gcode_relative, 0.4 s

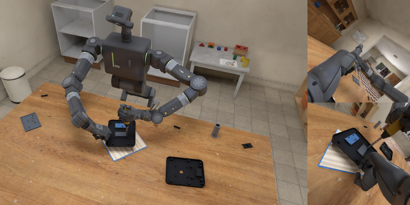R 510 42 59, 0 0 -100, -51 86 0, 4, tips 17 33 107, 18 61 108, 7 43 74, -10 40 66, -21 39 60. L 428 113 274, -24 -96 13, -96 22 -19, 0, tips 66 -95 80, 21 -42 78, 5 -39 76, -11 -39 75, -29 -46 74. Base. Camera 1317 509 1126, -75 -17 -65, -28 96 7

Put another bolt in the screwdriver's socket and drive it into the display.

T1 G91 G1 X0.0 Y0.0 Z0.0 A0.0 B0.0 C0.0 S4.4
T2 G91 G1 X-1.9 Y-2.7 Z-1.3
